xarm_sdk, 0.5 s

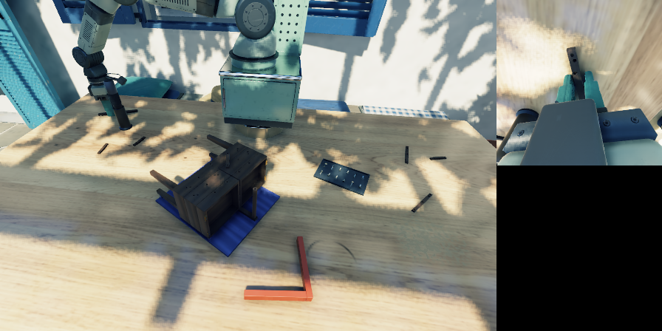R 10 -625 12, 0 0 -100, -93 -37 0, 20. Camera 816 61 502, -74 -9 -66, -14 99 1
arm.set_servo_cartesian([9.7, -625.4, 12.1, -179.9, -0.1, -68.2])
arm.set_gripper_position(183)

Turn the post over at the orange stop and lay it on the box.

arm.set_servo_cartesian([10.2, -624.3, 22.1, -179.9, -0.2, -68.2])
arm.set_gripper_position(2)
